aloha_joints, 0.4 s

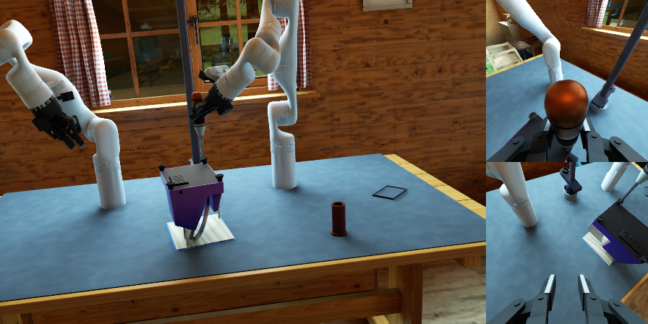R joints -48 37 -63 77 8 100 135, 420 -342 331, -34 35 -88, 54 84 12, 33. L joints 4 24 -16 95 -43 91 -54, 303 29 354, -59 -58 -56, -70 71 -1, 35. Camera 1786 22 599, -96 8 -27, 11 99 -8
[0.077, 0.419, -0.281, 1.653, -0.746, 1.592, -0.950, 0.40, -0.844, 0.650, -1.108, 1.344, 0.143, 1.752, 2.359, 0.39]

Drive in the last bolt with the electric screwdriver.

[0.076, 0.419, -0.280, 1.655, -0.744, 1.592, -0.948, 0.02, -0.844, 0.650, -1.108, 1.344, 0.143, 1.752, 2.359, 0.39]
